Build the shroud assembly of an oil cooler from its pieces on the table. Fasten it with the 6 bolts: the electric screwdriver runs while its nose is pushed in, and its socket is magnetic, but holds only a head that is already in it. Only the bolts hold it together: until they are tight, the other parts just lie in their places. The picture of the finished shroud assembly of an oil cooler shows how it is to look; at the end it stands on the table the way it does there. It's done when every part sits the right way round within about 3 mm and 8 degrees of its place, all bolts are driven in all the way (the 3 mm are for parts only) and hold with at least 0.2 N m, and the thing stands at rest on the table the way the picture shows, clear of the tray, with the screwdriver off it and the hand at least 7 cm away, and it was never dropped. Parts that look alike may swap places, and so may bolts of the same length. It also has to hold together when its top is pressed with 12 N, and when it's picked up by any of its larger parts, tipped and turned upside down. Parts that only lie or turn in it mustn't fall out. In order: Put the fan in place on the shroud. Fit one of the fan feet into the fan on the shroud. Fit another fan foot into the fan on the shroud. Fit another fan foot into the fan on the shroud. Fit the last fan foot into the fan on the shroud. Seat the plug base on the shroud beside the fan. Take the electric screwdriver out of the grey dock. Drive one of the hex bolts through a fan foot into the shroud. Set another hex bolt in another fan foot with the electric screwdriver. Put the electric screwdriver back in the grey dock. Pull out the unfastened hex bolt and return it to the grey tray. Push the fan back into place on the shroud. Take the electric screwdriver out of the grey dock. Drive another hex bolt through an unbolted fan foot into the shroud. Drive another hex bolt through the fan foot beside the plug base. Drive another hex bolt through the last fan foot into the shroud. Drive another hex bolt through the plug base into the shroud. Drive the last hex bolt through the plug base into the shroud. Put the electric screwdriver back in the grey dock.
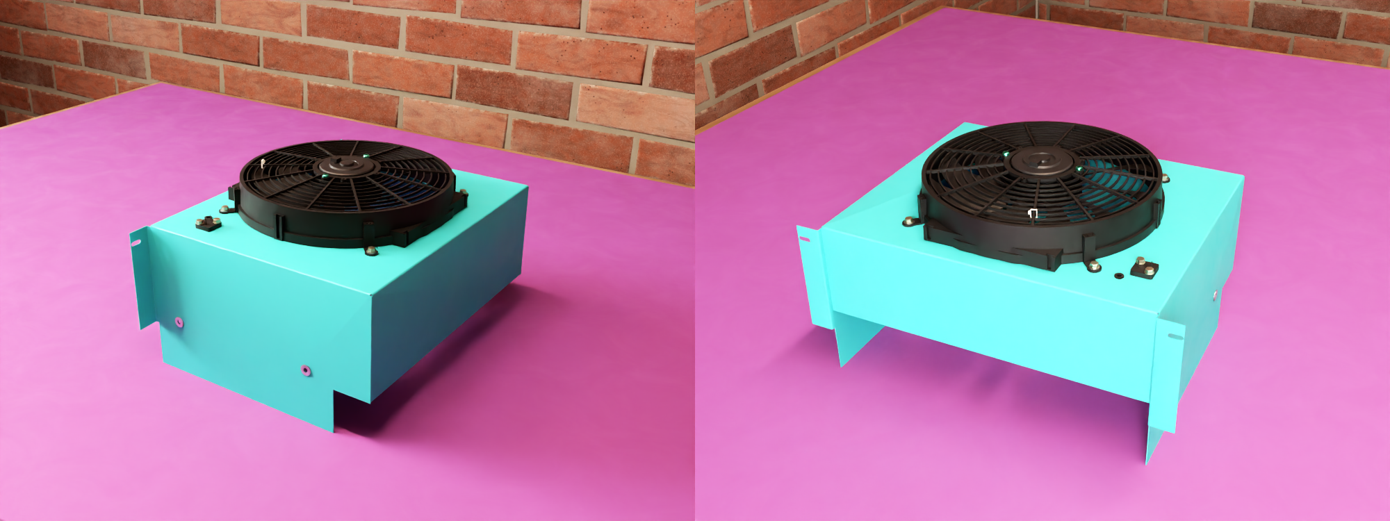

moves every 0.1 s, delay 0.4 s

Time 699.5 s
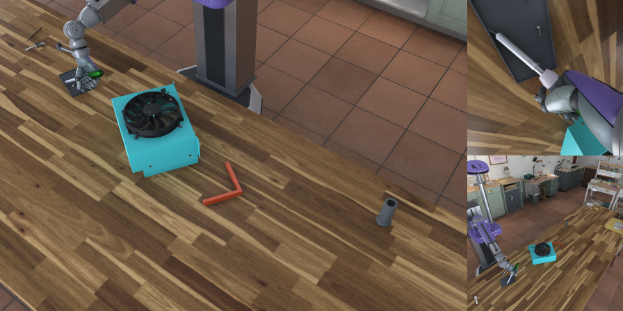C550 R355823598483549415553578534000t535564602i519532575m506529574r492527569l481529564e369769648

R495498510
R495498509l501500492
R496498508
R497499507
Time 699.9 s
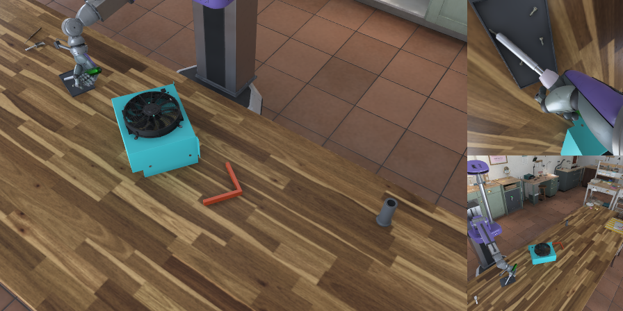C550 R352823602483549415553578534000t535564602i519532575m506529574r492527569l481529564e367769651

R500499508501497500500
R502498509500494500500
R504498510500493500500
R504498509501493500500
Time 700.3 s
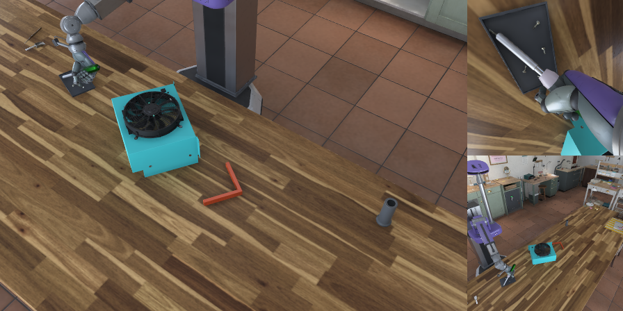C550 R350823605483549415553578534000t535564602i519532575m506529574r492527569l481528564e365769653

R505498504
R505498500
hold
hold
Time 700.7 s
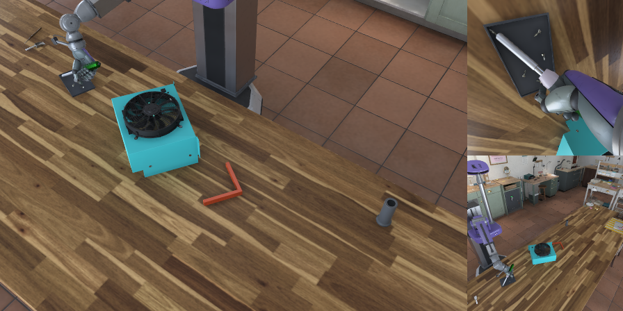C550 R352823609490549413550578538000t535564602i519532575m506529574r492527569l481528564e364769656

hold
R501498501
Rl502501492
hold
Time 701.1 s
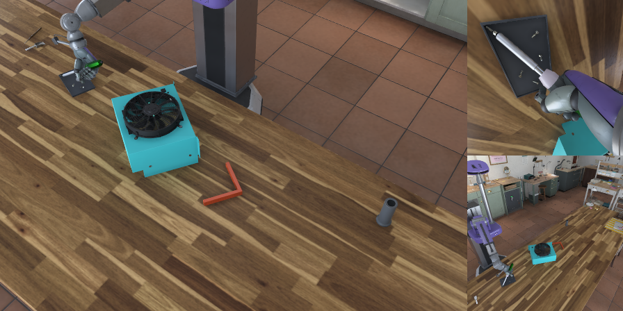C550 R353823609492549413549578540000t535564602i519532575m506529574r492527569l481528564e365769656

R500499501
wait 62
R500499501500500500500
R499498501497502501500
R498496500493504502500
R497494500489506503500
R496493500486507504500
R496493501484508505500
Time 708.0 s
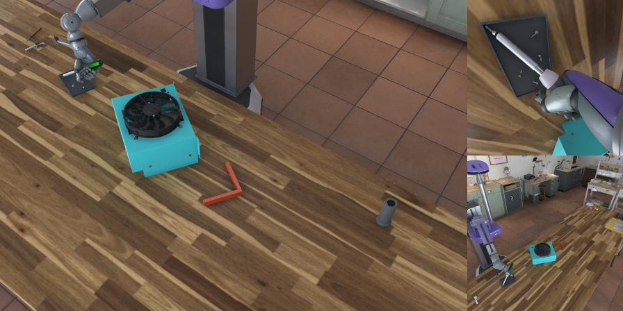C550 R353823609490548413549579538000t535564602i519532575m506529574r492527569l481529564e366769657

R496493502484509505500
R496494503487508504500
R497494502489506503500
R498496502493504502500
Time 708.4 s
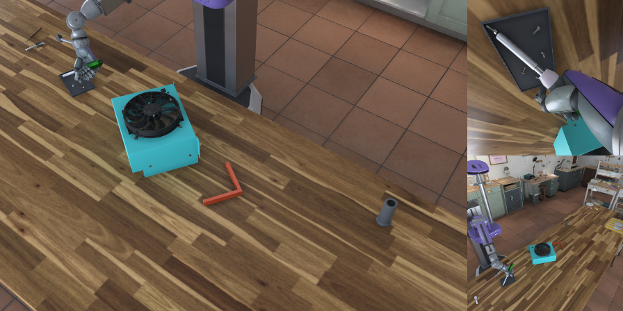C550 R351820608480530407547587517000t535564602i519532575m506529574r492527569l481529564e370772664

hold
hold
hold
hold
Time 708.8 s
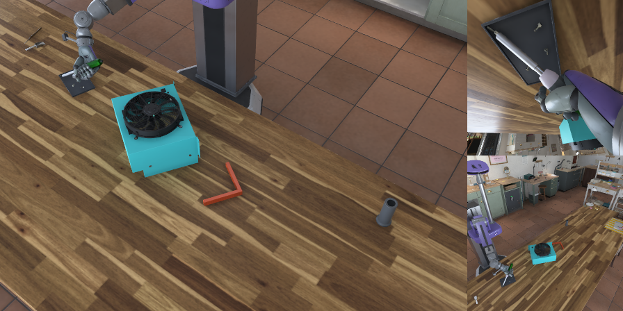C550 R349818608470513405543590499000t535564602i519532575m506529574r492527569l481529564e374776669

hold
hold
hold
hold
Rl502501493
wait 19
R500499502
R499499502501499500500
R498499502
hold
R499499501
hold
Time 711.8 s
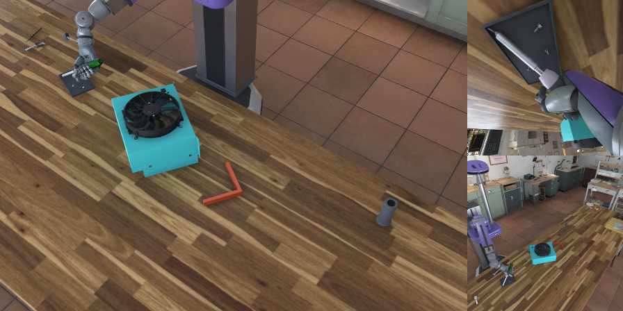C550 R349818609470513406543590498000t535564602i519532575m506529574r492527569l481529564e374776670

hold
R500500501
hold
R500501501
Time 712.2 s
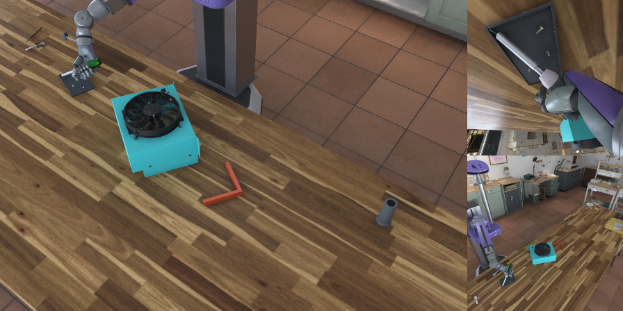C550 R348818609470513405543590499000t535564602i519532575m506529574r492527569l481529564e373776670

hold
R501501501501499499500l501501492
R502503501507495498500
R503505501513491496500t499502499
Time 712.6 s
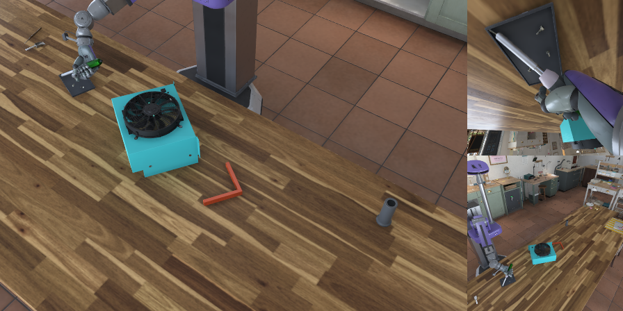C550 R348818609470513405543590499000t535564602i519532575m506529574r492527569l481529564e373776670

R504506502516490495500
R504506503516489494500t499503499
R504505503516489495500
R505505503517490495500
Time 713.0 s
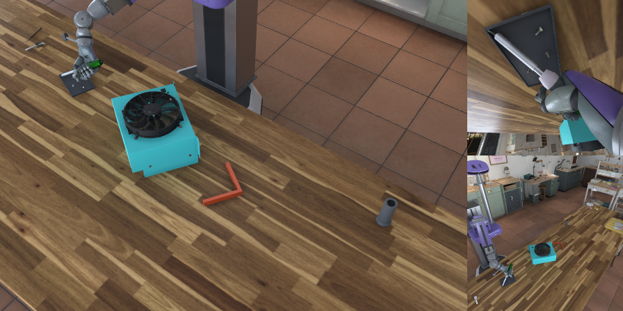C550 R349819609475520405544590507000t535564602i519532575m506529574r492527569l481529564e371774667

R505505504517489495500
R504504504514491495500t499503498l502501493
R502501502507496497500
R500499499499501499500
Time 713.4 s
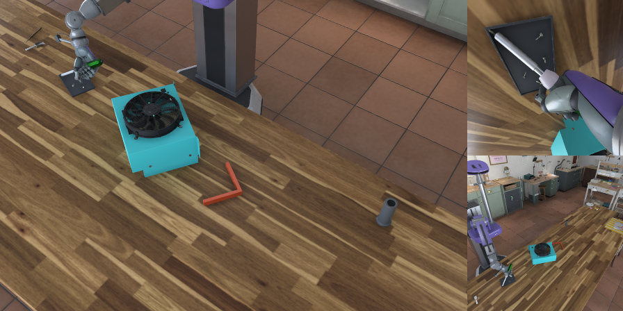C550 R352823610490542410546582533000t535564602i519532575m506529574r492527569l481529564e365770659

R498496497491506502500t498504498
R496494497487508503500
R496494499488507502500
R497496501493504501500
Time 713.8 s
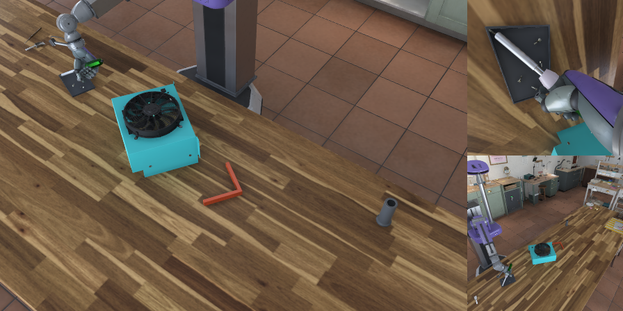C550 R353825612500555416546574549000t535565602i519532575m506529574r492527569l481529564e362769655

R500498503502498499500
R502500503510494497500
R502501504513492496500t499502499
R501500504510494497500t500501499
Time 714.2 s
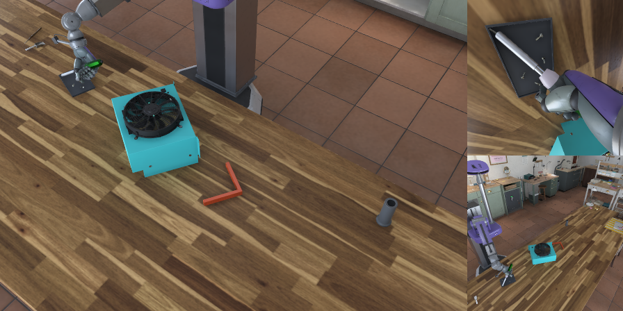C550 R352823610490542410547582533000t535565602i519532575m506529574r492527569l481529564e366771660

R499497502502499499500t500500499
R497495499495503501500
R497496500494503501500t499501500l502500492
hold
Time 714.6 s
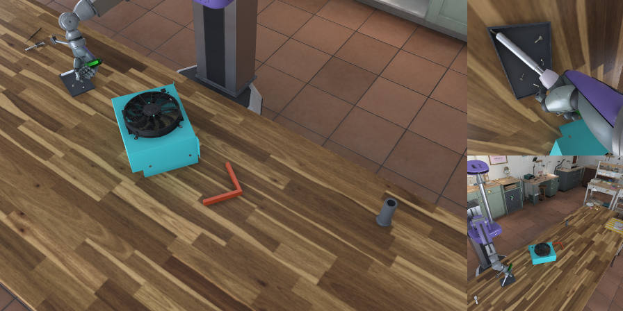C550 R353823611499552415547576546000t535565602i519532575m506529574r492527569l481529564e362768655

hold
hold
hold
hold
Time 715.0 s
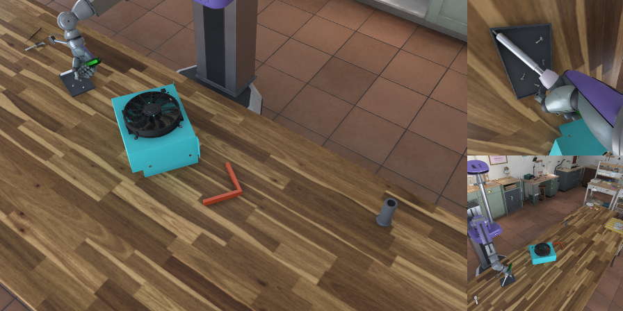C550 R352822611496548413547578541000t535564602i519532575m506529574r492527569l481529564e363769658

hold
hold
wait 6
Rl502501493
hold
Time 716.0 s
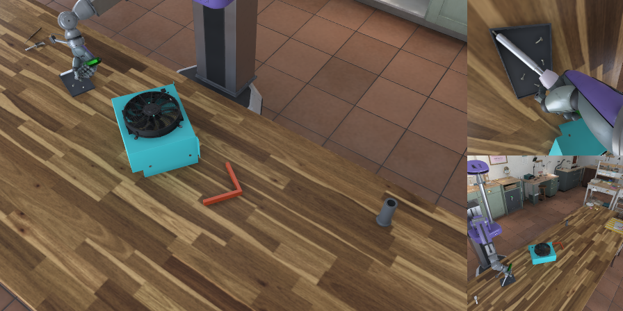C550 R352822611496548413547578541000t535564603i519532575m506529574r492527569l481529564e363769658

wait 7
R500498501
hold
R500498500
R501497500
R501496500
R501495501
R502494501
R503492501
R502492500
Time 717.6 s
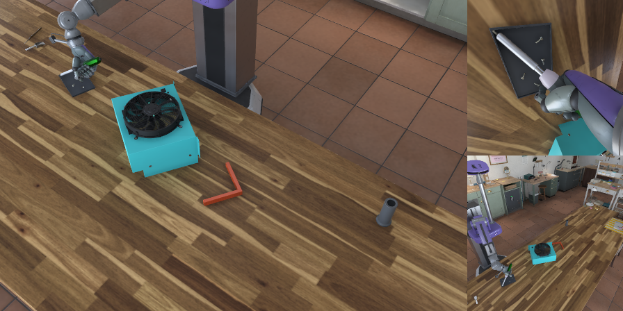C550 R352822611496548412547578541000t535564603i519532575m506529574r492527569l481529564e363768658

hold
R500497501
hold
hold
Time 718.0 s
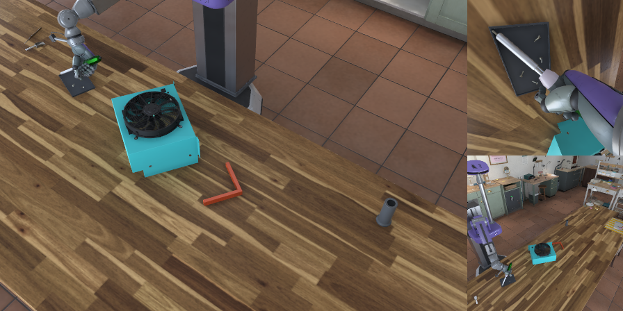C550 R353819611496548412547578541000t535564603i519532575m506529574r492527569l481529564e363766658

hold
hold
hold
hold
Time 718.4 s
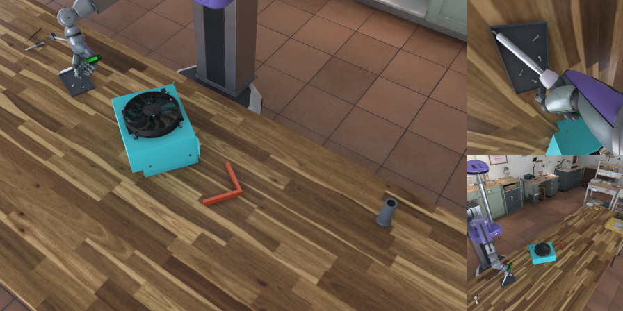C550 R353819611496548412547578541000t535564603i519532575m506529574r492527569l481529564e363766658

hold
hold
hold
hold
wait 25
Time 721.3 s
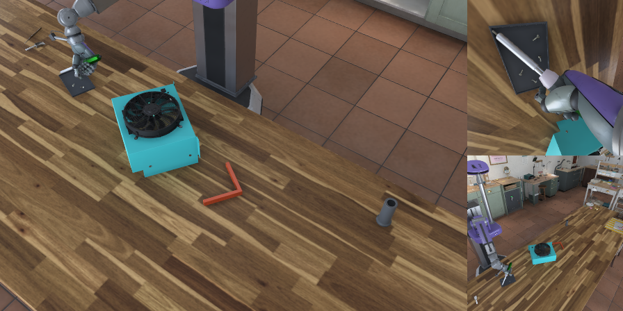C550 R353819611496548412547578541000t535564603i519532575m506529574r492527569l481529564e363766658

hold
hold
hold
hold
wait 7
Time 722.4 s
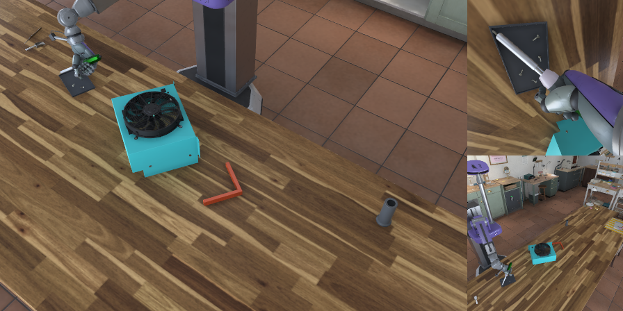C550 R353819611496548412547578541000t535564603i519532575m506529574r492527569l481529564e363766658

hold
hold
hold
hold
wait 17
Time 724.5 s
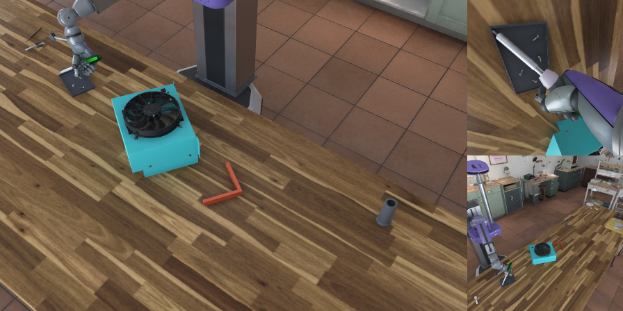C550 R353819611496548412547578541000t535564603i519532575m506529574r492527569l481529564e363766658

R502496499500501499500
R505486495499501496500
R510475489498501493500
R516468481497500490500
R521466474496500488500
R525465469496500487500
R526467467496499488500
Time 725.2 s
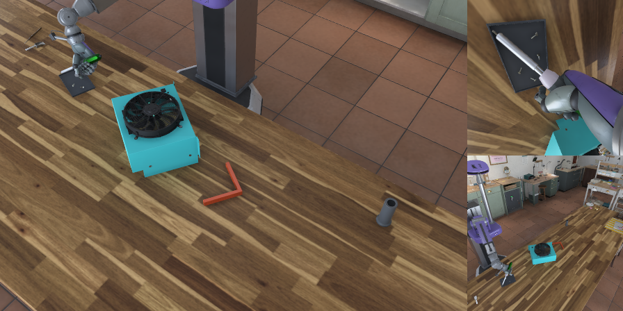C550 R354815609497547412551577539000t535564603i519532575m506529574r492527569l481529564e364762656

R528468466496499488500
R528469466496499488500
R529470465496499488500
R529471465496498489500l501501493
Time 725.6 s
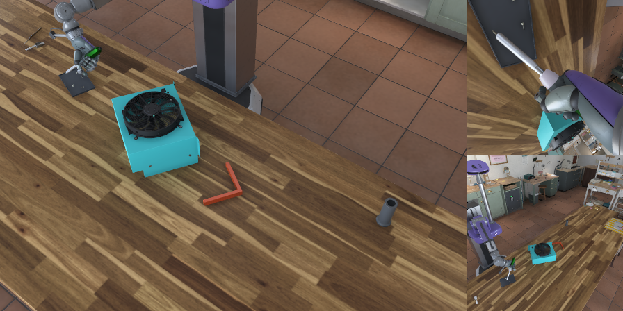C550 R363801598504543410563569535000t535564603i519532575m506529574r492527569l481529564e365754647

R529472464496498489500
R529472464496498488500
R529472464496499488500
R530472464496499488500
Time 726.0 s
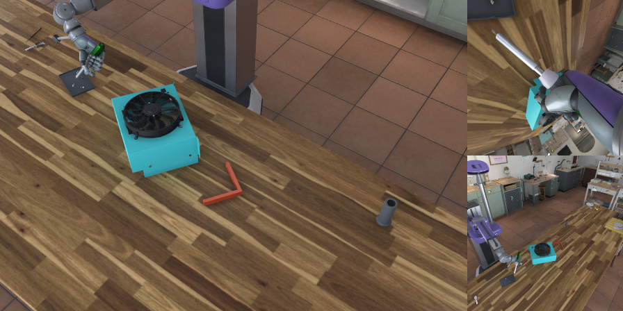C550 R375789583511537408573560533000t535564603i519532575m506529574r492527569l481529564e369748636

R530473464497498488500
R530474465497498487500
R531474464497498487500
R530476464497498486500
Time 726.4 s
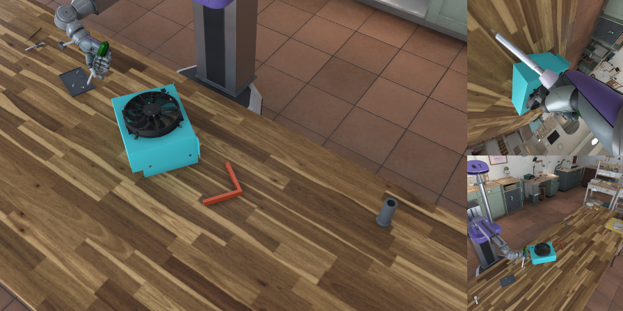C550 R387777567518529406582549531000t535564603i519532575m506529574r492527569l481529564e373744623

R529479465496498484500
R525484470496498483500
R517491480497498485500
R509496490498499488500
